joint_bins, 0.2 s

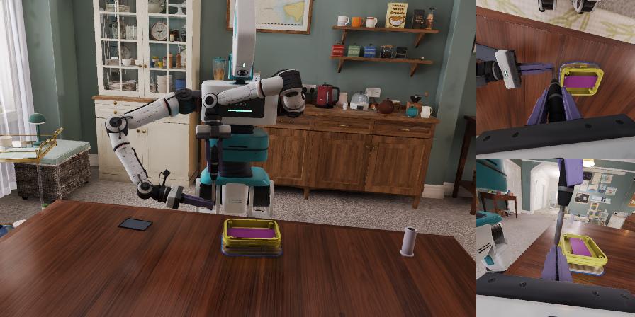R joints 54 62 -103 95 -3 49 -135, 350 -110 105, 0 98 -21, 100 0 0, 3. L joints 115 -10 -101 101 -86 80 -60, 354 -97 254, 33 6 -94, -18 98 0, 30. Torso joints 400. Base. Camera 1744 -77 718, -96 5 -29, 4 100 4

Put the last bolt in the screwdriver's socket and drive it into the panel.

128 128 128 127 128 128 129 1 127 127 126 127 127 127 129 0 128 128 128 128
